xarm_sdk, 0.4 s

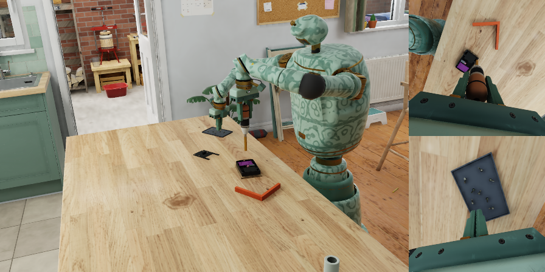R 436 -393 803, 5 -9 -99, -92 -40 -1, 2. L 503 137 1042, 0 0 -100, 97 25 0, 35. Base. Camera 1097 1550 1566, -26 -89 -37, -95 31 -6
right.set_servo_cartesian([436.2, -393.2, 802.8, -179.5, -5.8, -66.4])
right.set_gripper_position(14)
left.set_servo_cartesian([502.8, 137.0, 1041.9, 179.9, 0.1, 104.8])
left.set_gripper_position(271)
base.move(0.0, 0.0, 0.0)

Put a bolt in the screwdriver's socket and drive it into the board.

right.set_servo_cartesian([454.2, -313.3, 826.5, -173.4, 5.5, -75.4])
right.set_gripper_position(1)
left.set_servo_cartesian([502.6, 136.8, 1042.9, 179.9, 0.1, 104.8])
left.set_gripper_position(2)
base.move(0.0, -0.2, 0.0)
